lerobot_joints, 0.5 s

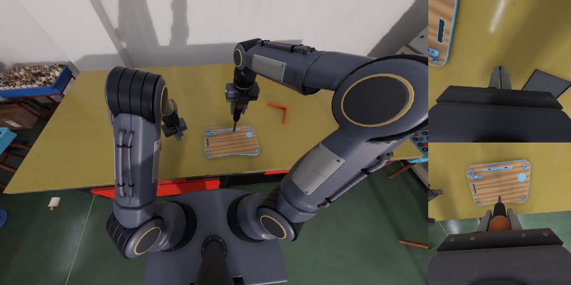R joints -36 21 -21 93 -12 73 20, 442 -140 278, 0 0 -100, 0 -100 0, 34. L joints -38 52 -44 101 20 41 13, 471 148 64, -1 0 -100, -38 93 0, 3. Torso joints 480. Base. Camera 40 -6 718, 51 -4 -86, -9 -100 0
{"right_j1.pos": -36.2, "right_j2.pos": 21.4, "right_j3.pos": -21.4, "right_j4.pos": 92.5, "right_j5.pos": -12.2, "right_j6.pos": 73.5, "right_j7.pos": 20.0, "right_grip.pos": 31, "left_j1.pos": -38.4, "left_j2.pos": 51.8, "left_j3.pos": -43.7, "left_j4.pos": 101.1, "left_j5.pos": 20.3, "left_j6.pos": 41.3, "left_j7.pos": 13.3, "left_grip.pos": 2, "t1.pos": 480.1, "forward.pos": 0.0, "left.pos": 0.0, "turn_left.pos": 0.0}

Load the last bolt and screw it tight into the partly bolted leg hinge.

{"right_j1.pos": -36.2, "right_j2.pos": 21.4, "right_j3.pos": -21.4, "right_j4.pos": 92.4, "right_j5.pos": -12.2, "right_j6.pos": 73.6, "right_j7.pos": 20.0, "right_grip.pos": 22, "left_j1.pos": -37.0, "left_j2.pos": 55.4, "left_j3.pos": -40.0, "left_j4.pos": 93.8, "left_j5.pos": 34.8, "left_j6.pos": 57.5, "left_j7.pos": 36.9, "left_grip.pos": 5, "t1.pos": 480.1, "forward.pos": 0.0, "left.pos": 0.1, "turn_left.pos": 0.0}
